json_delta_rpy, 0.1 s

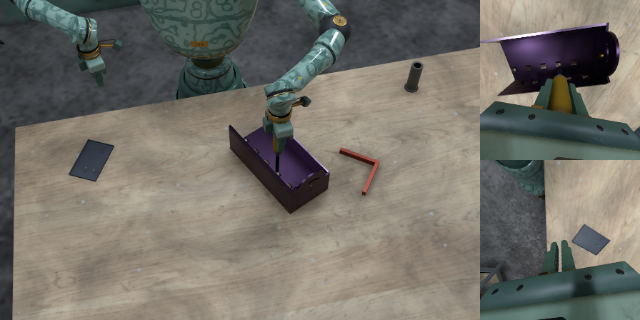R 340 -297 211, 0 0 -100, 87 50 0, 7. L 550 272 190, 1 0 -100, 94 33 1, 30. Base. Camera 1641 265 1621, -58 -6 -81, -6 100 -3

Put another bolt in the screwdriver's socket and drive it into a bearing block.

{"right": {"grip": 0.08}, "left": {"position": {"x": -0.4, "y": -0.2, "z": -0.4}, "grip": 0.00}}
